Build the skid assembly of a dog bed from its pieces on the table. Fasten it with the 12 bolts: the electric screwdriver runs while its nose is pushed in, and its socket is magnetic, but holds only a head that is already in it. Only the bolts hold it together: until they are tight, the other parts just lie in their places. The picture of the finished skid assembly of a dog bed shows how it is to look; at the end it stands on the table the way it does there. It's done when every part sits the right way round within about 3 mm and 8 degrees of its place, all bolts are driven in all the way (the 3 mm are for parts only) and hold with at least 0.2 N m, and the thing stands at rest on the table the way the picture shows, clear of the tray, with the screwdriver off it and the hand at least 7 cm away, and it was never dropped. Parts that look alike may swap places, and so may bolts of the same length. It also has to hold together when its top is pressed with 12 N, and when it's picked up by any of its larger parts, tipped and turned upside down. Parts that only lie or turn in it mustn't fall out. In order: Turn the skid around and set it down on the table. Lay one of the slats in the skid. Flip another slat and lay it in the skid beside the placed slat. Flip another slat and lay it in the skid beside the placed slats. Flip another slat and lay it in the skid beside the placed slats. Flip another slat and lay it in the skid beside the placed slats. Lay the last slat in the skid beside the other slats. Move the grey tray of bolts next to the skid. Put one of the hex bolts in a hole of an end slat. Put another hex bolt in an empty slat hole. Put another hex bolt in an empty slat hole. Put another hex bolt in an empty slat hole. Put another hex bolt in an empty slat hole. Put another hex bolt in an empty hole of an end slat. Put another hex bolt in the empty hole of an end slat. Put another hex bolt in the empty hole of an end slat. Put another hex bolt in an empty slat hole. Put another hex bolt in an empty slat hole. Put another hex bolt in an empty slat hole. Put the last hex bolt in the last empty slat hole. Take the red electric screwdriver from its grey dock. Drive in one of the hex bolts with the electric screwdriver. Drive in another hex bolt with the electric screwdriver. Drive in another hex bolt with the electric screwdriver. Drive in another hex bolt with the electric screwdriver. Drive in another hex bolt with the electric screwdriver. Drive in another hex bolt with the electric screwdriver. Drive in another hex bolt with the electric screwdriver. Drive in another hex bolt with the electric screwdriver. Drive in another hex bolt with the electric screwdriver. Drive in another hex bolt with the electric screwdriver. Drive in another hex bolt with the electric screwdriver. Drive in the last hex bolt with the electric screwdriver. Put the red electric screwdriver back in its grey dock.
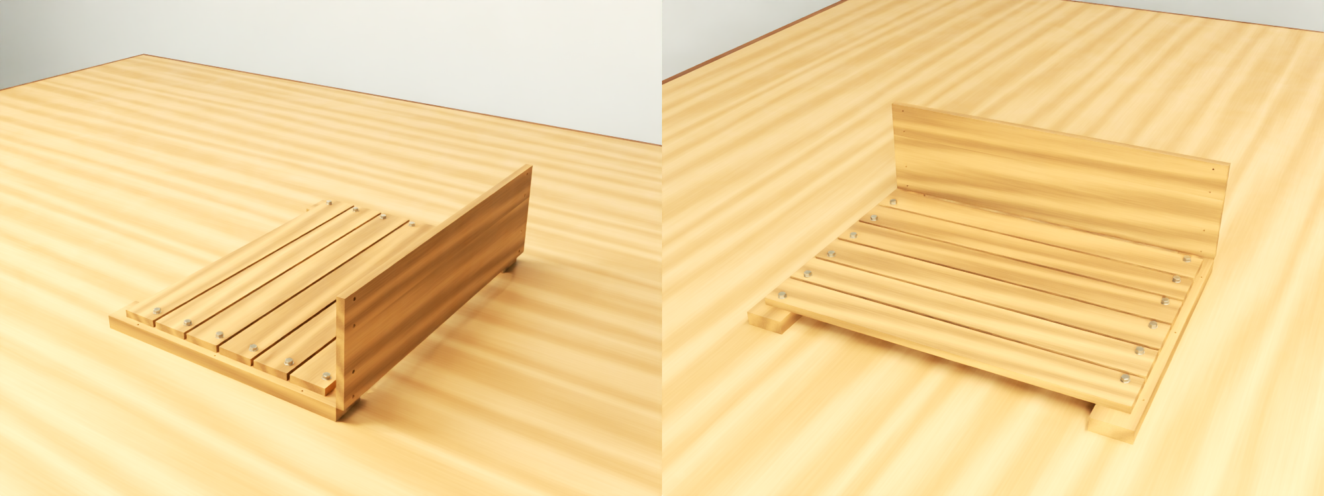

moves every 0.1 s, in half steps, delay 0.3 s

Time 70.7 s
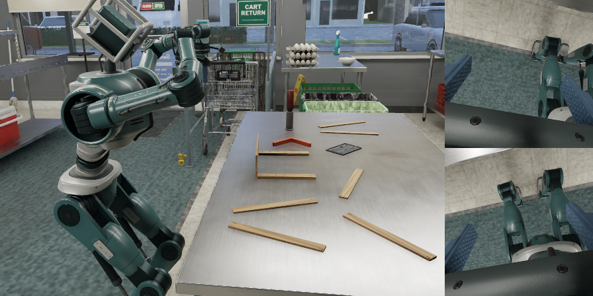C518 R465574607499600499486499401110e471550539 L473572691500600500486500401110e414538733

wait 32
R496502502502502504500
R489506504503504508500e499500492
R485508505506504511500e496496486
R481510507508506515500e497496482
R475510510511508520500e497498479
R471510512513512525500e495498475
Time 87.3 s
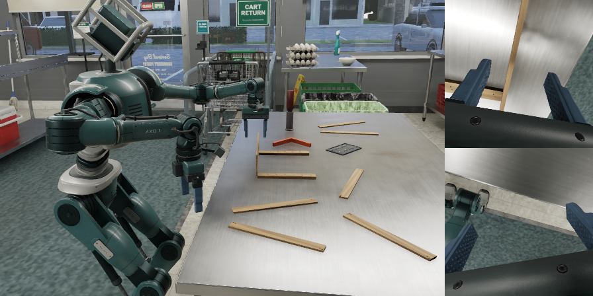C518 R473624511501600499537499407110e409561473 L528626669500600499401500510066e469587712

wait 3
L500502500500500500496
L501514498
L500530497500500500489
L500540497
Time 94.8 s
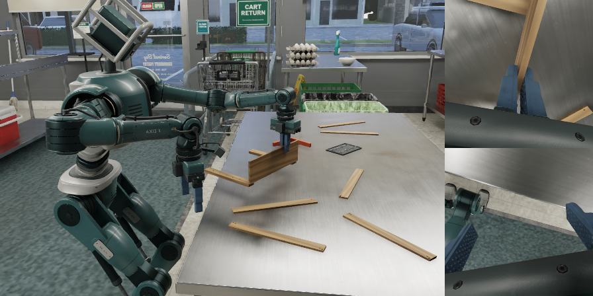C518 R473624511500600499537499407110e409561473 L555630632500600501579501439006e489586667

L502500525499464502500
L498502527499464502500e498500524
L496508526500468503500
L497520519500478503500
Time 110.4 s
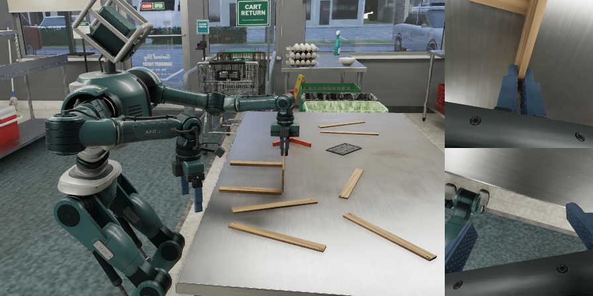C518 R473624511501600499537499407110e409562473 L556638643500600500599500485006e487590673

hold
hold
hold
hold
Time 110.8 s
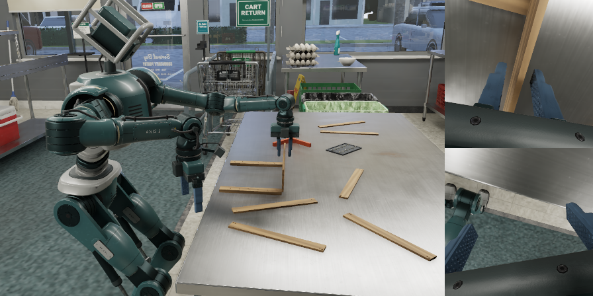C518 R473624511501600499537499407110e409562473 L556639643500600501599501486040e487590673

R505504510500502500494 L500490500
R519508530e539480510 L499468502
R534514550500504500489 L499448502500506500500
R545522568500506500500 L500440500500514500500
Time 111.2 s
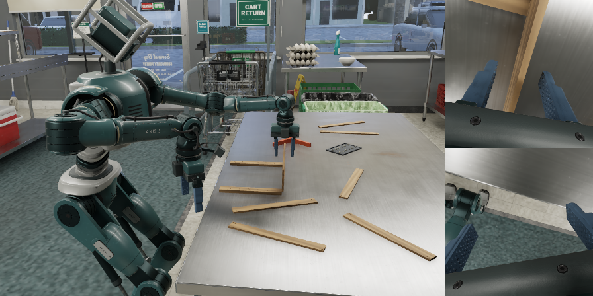C518 R474624512501600499537499407110e410562473 L556639643499600501599501486052e487590673

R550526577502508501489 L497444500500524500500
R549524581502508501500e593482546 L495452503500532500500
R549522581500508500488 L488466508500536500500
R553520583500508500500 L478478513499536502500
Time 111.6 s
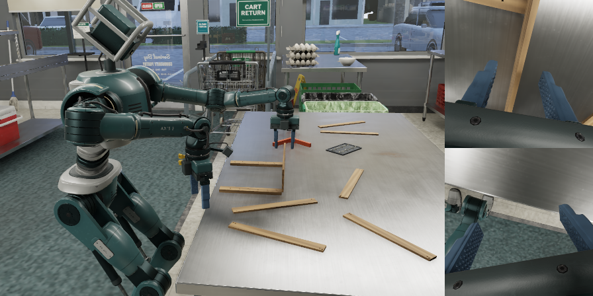C518 R482628524500600499534499406090e427557479 L556627643500600501598500479052e488584675

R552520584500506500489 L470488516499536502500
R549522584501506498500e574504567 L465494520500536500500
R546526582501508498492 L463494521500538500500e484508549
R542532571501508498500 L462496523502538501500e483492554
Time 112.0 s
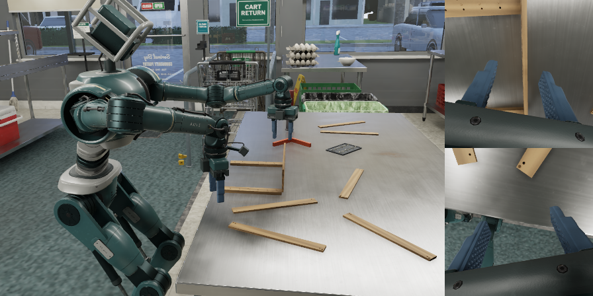C518 R493633542499600499528499404069e447556491 L552620645500600501588500453052e487584681

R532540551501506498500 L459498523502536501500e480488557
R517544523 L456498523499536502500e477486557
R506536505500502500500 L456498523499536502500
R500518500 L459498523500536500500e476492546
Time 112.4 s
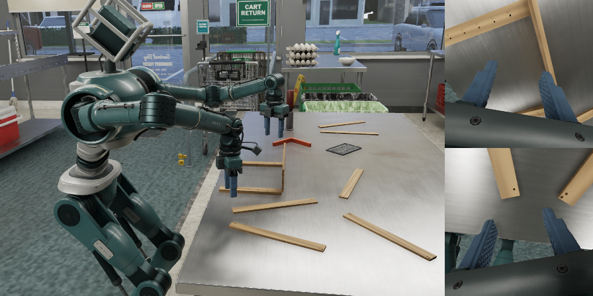C518 R503640559499600499523500403057e460559505 L544619650501600502571500430052e483584693

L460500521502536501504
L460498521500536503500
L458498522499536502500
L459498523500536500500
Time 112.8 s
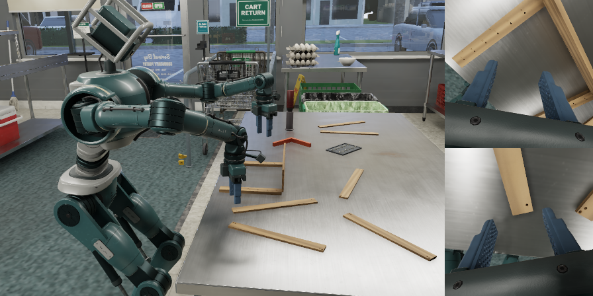C518 R504646560499600499521499402057e461562506 L534619655501600501549500413052e477583704

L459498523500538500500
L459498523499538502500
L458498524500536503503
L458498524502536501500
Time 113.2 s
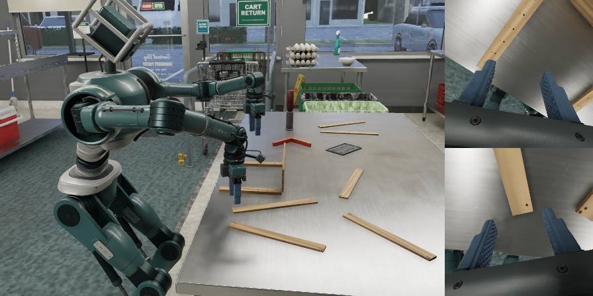C518 R504646560499600499521499402057e461562506 L525619660501600501522501402056e471583712

L459498523500536500500
L459498523500536500496
L461498524500536500500
L460496521499536502500
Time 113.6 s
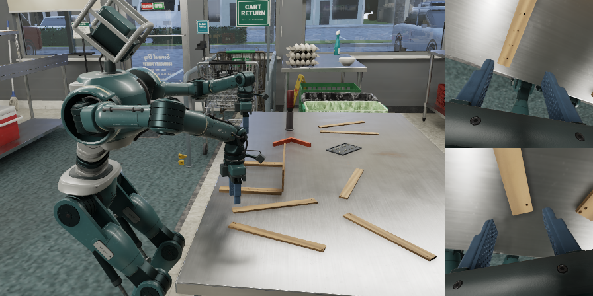C518 R504646560499600499521500402057e461562506 L515618665501600501493501400059e464582719

L458496522500536503500
L459498523502536501500
L459500523500538500500
L458498524500538500500
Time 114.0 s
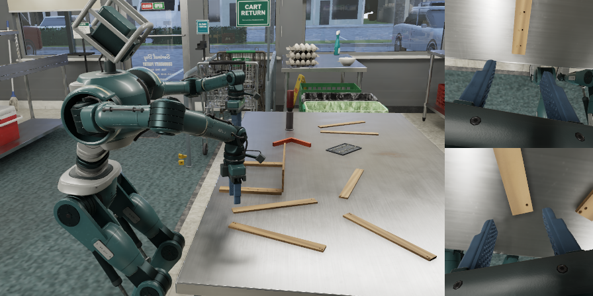C518 R504646560499600499521500402057e461562506 L506617670501600500466500406055e456581726

L466498518500528500500
L484500510500514500500
hold
hold
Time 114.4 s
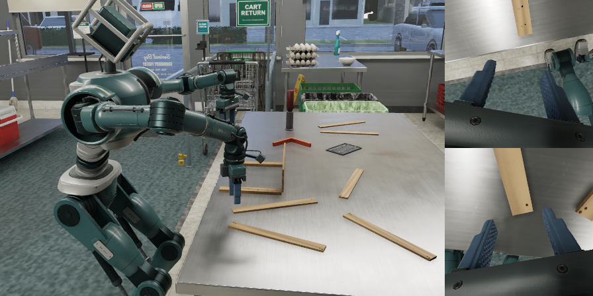C518 R504646560499600499521500402057e461562506 L497617676501600500441501419055e447578731

hold
hold
hold
hold
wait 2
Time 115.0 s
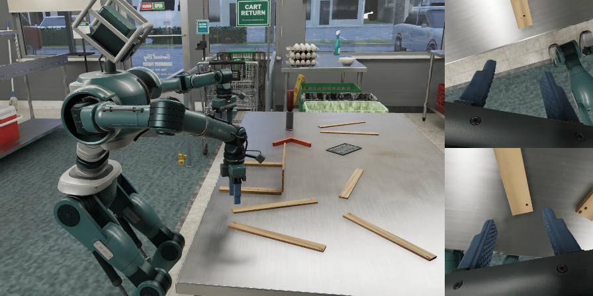C518 R504646560499600499521499402057e461562506 L496617677501600500438501421055e447578732

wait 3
R503502500500500500494
R514510502
R527520502500500500493
R531530503
R530536502500498497500
R520534501
R507528501
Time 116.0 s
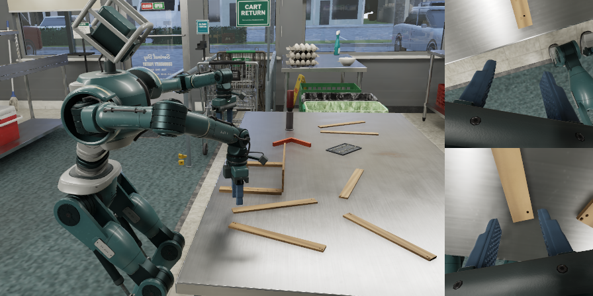C518 R508649561499600499521499402045e463565509 L496617677501600500438501421055e447578732

R501520498
R500512497
R500506500
Re502496504
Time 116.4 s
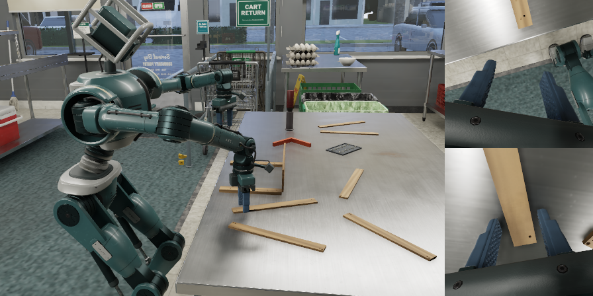C518 R512656561500600499522499402045e465569511 L496617677501600500438501422055e447578732

Le500494500
hold
R500504500500500500460
R500504500500500500460
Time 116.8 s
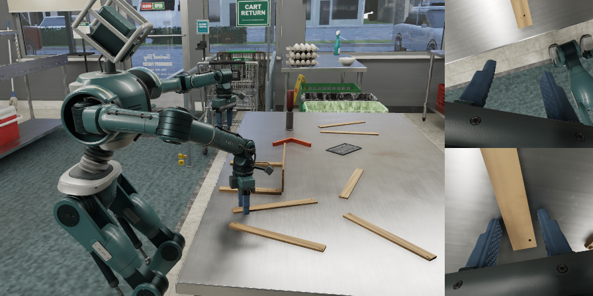C518 R512657561500600499522499402045e465569512 L495617677501600500438501422055e447578732

R500504500500500500460
R498504499500500500463
hold
hold
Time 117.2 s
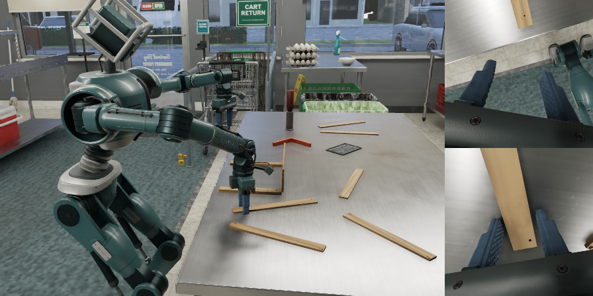C518 R512657561500600499522499402032e465568512 L496617677501600500438501422055e447577732

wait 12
R500494500
R500474500500498500500
R494454489500496500500
R476444469500496500500
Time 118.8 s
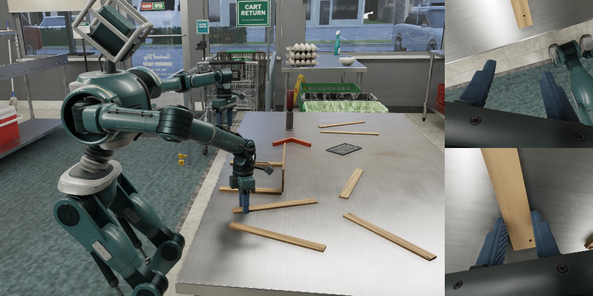C518 R511656561500600499522499402030e465568512 L496617677501600500438501421055e447577732

R462446452502496501500
R454454437502494501500
R449460430500494500500
R445460429499494502500e436474437
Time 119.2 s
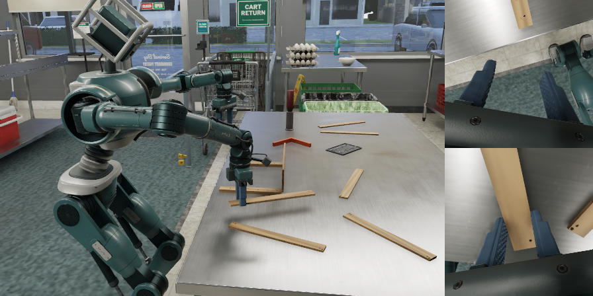C518 R507645555500600499525499403030e459562504 L496617677501600500438501422055e447577732

R445462429499494502500
R447462430499494502500
R445464429499494502500
R443462425500494500500
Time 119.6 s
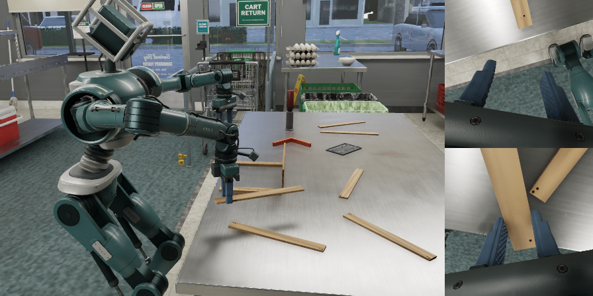C518 R495636539500600499530499405030e445557489 L496617677501600500438500421055e446576732

R443460425500494500500
R446460427499494502500
R454466434499496502500
R460474445499496502500
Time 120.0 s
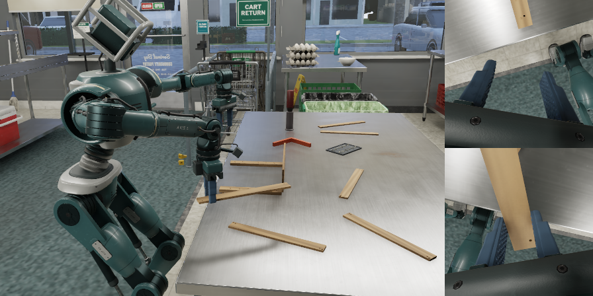C518 R483628523501600500534499406030e424557477 L496617676501600500438500421055e446576732

R473482464
R489492485
R500498497500500500500
R501500498
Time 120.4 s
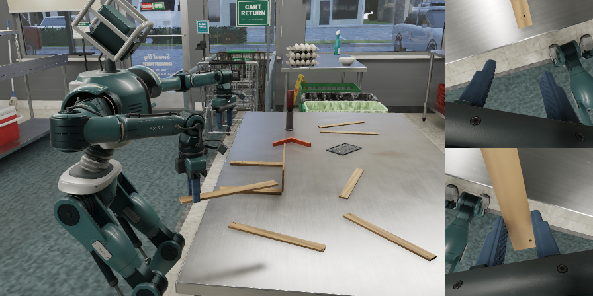C518 R474622511500600499537499407030e410561473 L496617676501600500438501421055e446576732

hold
hold
hold
R500490500e499486502 L500490500
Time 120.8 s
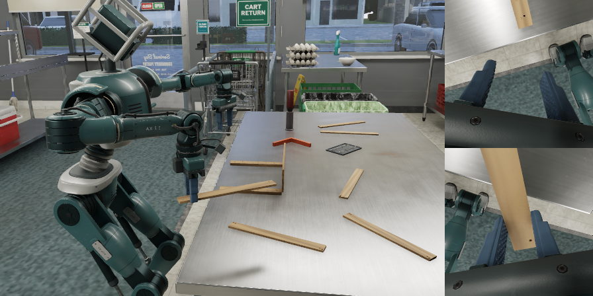C518 R474622511500600499537499407030e409561473 L496617677501600500438501421055e446576732

R500476500e499470502 L500474500e504480498
R502464501e500462500 L500464500e501464498
R500464500e501462498 L500464500e500462500
R500474500 L500476500
hold
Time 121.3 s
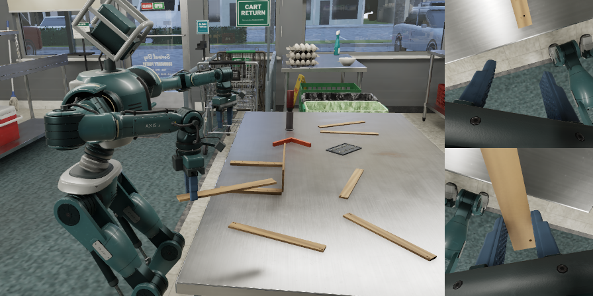C518 R474618511500600499537499407030e409556473 L496613676501600500438501422055e447572732

hold
hold
hold
hold
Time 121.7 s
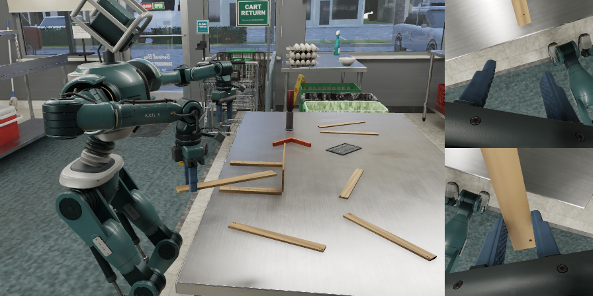C518 R474614511500600499537499407030e409553473 L496609676501600500438501422055e447570732

hold
B501500503
B507499513
L500500500 B515498529
B523497546
B529497557
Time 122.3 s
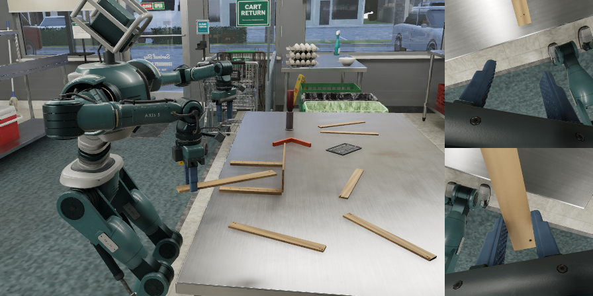C518 R475613511500600499538499407030e412553473 L495609677501600500439501421055e446570732

B532497563
B532497564
B530497560
B525497550
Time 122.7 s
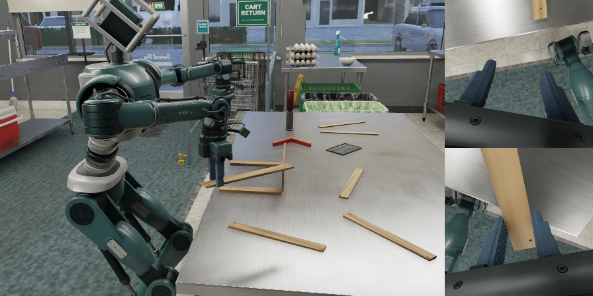C518 R499613522500600499551499414030e446553475 L495609689501600500451501413055e436570737

B518498536
B509499519
hold
hold
